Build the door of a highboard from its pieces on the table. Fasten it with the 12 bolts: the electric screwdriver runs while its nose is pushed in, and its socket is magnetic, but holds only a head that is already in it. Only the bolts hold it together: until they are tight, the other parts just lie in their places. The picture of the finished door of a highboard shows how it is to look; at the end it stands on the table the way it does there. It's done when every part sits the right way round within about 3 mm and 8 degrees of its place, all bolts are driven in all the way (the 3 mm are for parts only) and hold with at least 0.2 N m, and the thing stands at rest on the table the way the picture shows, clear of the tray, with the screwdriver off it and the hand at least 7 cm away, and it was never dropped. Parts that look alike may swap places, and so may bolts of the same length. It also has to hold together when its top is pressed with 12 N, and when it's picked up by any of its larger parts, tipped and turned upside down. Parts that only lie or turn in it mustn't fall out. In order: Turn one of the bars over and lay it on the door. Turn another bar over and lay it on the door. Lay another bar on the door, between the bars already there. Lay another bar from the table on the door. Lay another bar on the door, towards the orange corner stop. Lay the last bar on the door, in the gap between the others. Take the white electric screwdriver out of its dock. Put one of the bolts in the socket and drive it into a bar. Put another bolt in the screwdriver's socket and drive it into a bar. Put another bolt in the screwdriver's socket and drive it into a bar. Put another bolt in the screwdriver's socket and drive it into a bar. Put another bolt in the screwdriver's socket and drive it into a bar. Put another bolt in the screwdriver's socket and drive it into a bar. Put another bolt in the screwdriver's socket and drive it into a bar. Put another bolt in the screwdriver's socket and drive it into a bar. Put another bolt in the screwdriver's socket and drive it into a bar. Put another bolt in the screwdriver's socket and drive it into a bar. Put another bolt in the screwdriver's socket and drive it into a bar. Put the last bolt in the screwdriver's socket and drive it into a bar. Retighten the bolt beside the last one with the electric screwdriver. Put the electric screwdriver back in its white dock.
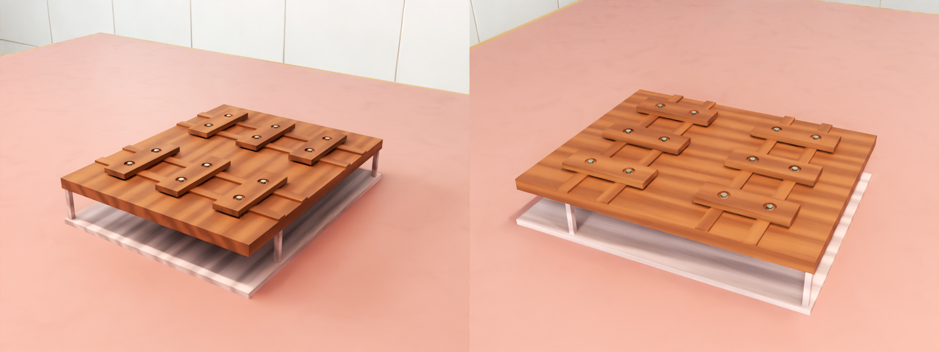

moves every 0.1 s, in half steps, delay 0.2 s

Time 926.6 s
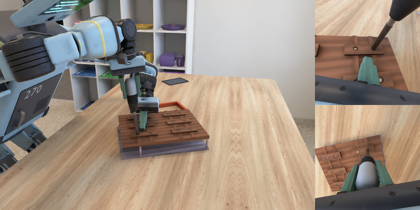C522 R477580465511599493403509479037e423535410 L483615473495557418400502507000e467577592

R511500505505500508500
R513500505503500508500
R513500505
R513500505
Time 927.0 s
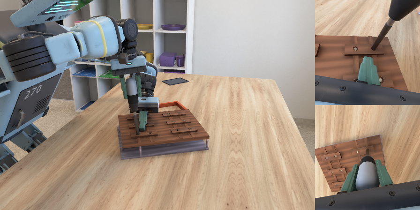C522 R477580466509599492403507479037e423535412 L483615473495557418400502507000e467577592

R513500505505500506500
hold
hold
hold
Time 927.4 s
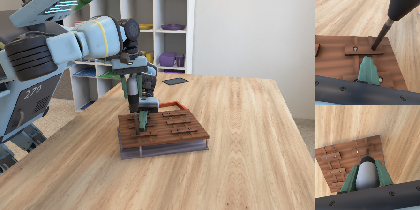C522 R478580466508599492403506479037e424535412 L483615473495557418400502507000e467577592

hold
hold
hold
hold
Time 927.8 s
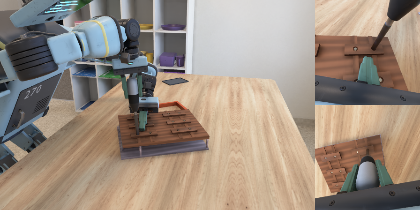C522 R478580466508599492402506479037e424535412 L483615473495557418400502507000e467577592

hold
R512500503505500506500
R515500505
R517500504505500508500
